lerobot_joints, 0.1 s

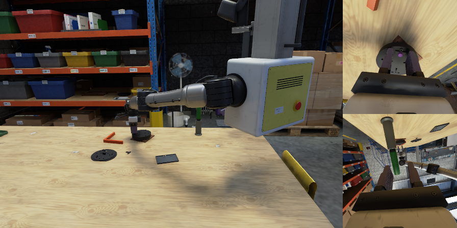R joints 88 66 -119 126 -134 1 -157, 433 -170 166, 38 82 -43, -91 42 0, 38. L joints 77 25 -97 36 92 -74 -102, 696 336 61, 0 1 -100, 92 -39 0, 33. Torso joints 309. Base. Camera -554 770 583, 83 -47 -31, -50 -86 -3
{"right_j1.pos": 87.5, "right_j2.pos": 65.7, "right_j3.pos": -119.4, "right_j4.pos": 126.1, "right_j5.pos": -133.8, "right_j6.pos": 0.7, "right_j7.pos": -157.2, "right_grip.pos": 40, "left_j1.pos": 77.1, "left_j2.pos": 24.9, "left_j3.pos": -96.7, "left_j4.pos": 35.8, "left_j5.pos": 92.2, "left_j6.pos": -73.6, "left_j7.pos": -101.8, "left_grip.pos": 35, "t1.pos": 309.5, "forward.pos": 0.0, "left.pos": 0.0, "turn_left.pos": 0.0}

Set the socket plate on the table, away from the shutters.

{"right_j1.pos": 87.3, "right_j2.pos": 65.7, "right_j3.pos": -119.2, "right_j4.pos": 126.2, "right_j5.pos": -133.8, "right_j6.pos": 0.8, "right_j7.pos": -157.2, "right_grip.pos": 40, "left_j1.pos": 78.3, "left_j2.pos": 29.1, "left_j3.pos": -96.5, "left_j4.pos": 41.5, "left_j5.pos": 91.5, "left_j6.pos": -74.4, "left_j7.pos": -103.3, "left_grip.pos": 21, "t1.pos": 309.5, "forward.pos": 0.0, "left.pos": 0.0, "turn_left.pos": 0.0}
